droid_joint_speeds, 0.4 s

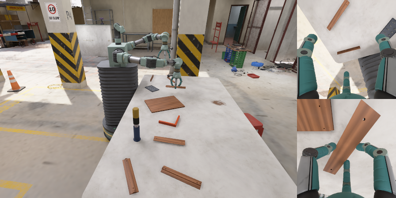R joints 89 36 -95 66 -120 101 102, 612 -295 90, 0 -1 -100, 23 97 -1, 54, tips 0 -37 147, 29 18 147, -29 17 146. L joints 109 22 -93 84 -114 118 -68, 533 98 280, 0 0 -100, 0 -100 0, 142, tips 0 82 147, 71 -41 147, -71 -41 147. Torso joints 306. Base. Camera 299 -1728 702, 2 88 -47, 100 -3 0

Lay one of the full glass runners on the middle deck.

[-0.05, 0.27, 0.07, 0.02, -0.06, 0.03, 0.58, 0.73, 0.000, 0.000, 0.000, 0.000, 0.000, 0.000, 0.000, 0.000, 0.000, 0.00, 0.00, 0.00, 0.00, 0.00, 0.00, 0.00, 0.00, 0.000, 0.000, 0.000, 0.000, 0.000, 0.000, 0.000, 0.000, 0.000, 0.000, 0.000, 0.000, 0.000]
